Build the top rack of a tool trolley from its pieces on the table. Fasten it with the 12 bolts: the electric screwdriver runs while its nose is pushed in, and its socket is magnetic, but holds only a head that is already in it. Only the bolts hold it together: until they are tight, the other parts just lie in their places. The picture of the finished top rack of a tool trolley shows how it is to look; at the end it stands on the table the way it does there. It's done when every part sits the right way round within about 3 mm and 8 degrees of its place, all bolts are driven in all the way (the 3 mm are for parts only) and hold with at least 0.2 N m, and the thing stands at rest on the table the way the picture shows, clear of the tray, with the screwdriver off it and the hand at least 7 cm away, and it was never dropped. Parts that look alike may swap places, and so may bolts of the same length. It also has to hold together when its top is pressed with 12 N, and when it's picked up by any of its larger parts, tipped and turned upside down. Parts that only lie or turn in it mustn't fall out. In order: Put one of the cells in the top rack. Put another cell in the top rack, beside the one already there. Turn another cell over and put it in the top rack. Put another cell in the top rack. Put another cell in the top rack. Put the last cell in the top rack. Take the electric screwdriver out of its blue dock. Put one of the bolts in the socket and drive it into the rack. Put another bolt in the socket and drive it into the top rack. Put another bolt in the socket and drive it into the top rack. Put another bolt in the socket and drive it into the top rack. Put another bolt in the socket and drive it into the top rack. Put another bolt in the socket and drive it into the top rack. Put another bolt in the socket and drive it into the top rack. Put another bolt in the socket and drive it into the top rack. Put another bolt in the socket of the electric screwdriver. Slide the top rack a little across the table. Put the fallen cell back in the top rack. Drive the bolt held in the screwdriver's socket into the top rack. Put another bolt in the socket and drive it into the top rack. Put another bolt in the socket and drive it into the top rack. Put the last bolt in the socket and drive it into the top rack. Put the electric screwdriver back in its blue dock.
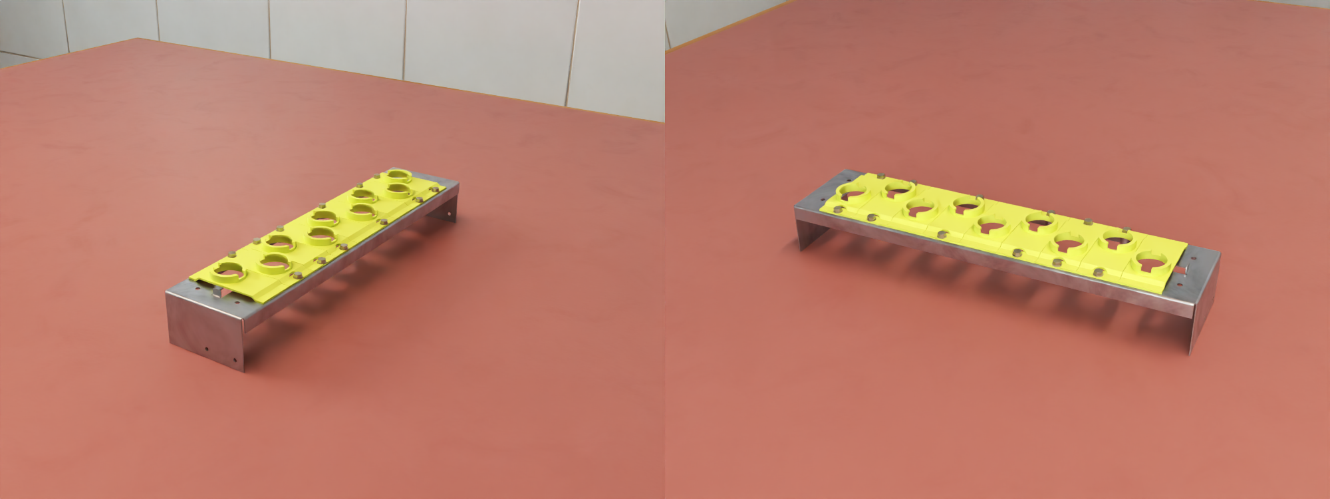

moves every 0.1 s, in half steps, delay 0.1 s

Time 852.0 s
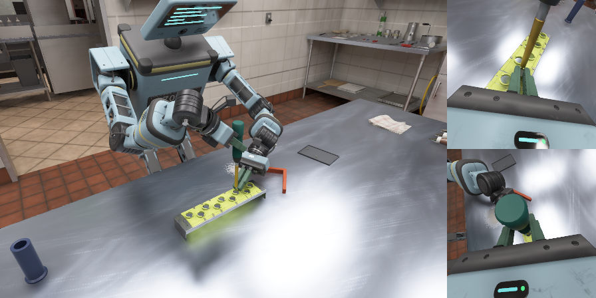C530 R512598424562569537552500414030e423600440 L510637423452546425416500554007e542617541

R498486499
R498486496501504503500
R501488491498516506500 L501506503
R508490488498528511500 L502508501
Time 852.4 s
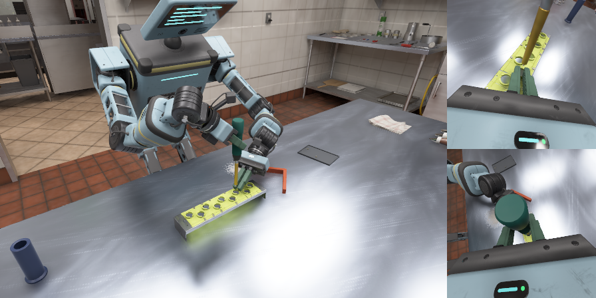C530 R512596424562569537551501414030e423599440 L510637423452546425416500554007e542617541

R514496490497542515500 L500510500
R520500492496556517500 L500512500
R524504492497564512500
R524502489496566507500
